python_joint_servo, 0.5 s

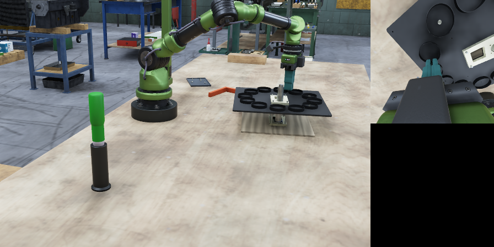R joints 16 55 65 81 -76 90 37, 462 180 108, 0 0 -100, -20 -98 0, 5. Camera 563 -1418 504, -28 90 -33, 95 30 1
arm.servo_j([0.281, 0.954, 1.140, 1.417, -1.331, 1.570, 0.643])
arm.gripper.move(0.005)

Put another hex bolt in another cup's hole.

arm.servo_j([0.300, 0.917, 1.151, 1.402, -1.313, 1.612, 0.533])
arm.gripper.move(0.000)
